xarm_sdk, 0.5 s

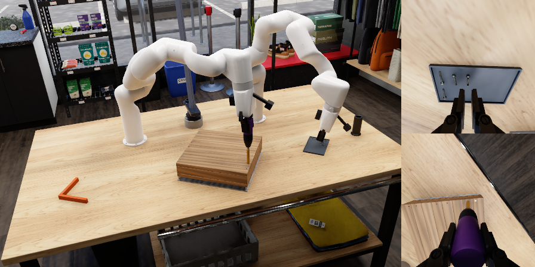R 589 82 281, 7 8 -99, 77 -64 0, 36. L 432 515 56, -13 -16 -98, 78 -63 0, 10. Camera 1753 -376 946, -85 20 -49, 26 96 -6
right.set_servo_cartesian([589.4, 82.0, 280.6, 179.8, -6.3, 50.4])
right.set_gripper_position(347)
left.set_servo_cartesian([432.0, 515.4, 55.9, -179.9, 12.0, 51.0])
left.set_gripper_position(95)

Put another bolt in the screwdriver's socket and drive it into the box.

right.set_servo_cartesian([587.7, 80.5, 271.0, 179.8, -6.4, 50.5])
right.set_gripper_position(0)
left.set_servo_cartesian([432.0, 515.4, 56.0, -179.8, 12.1, 50.9])
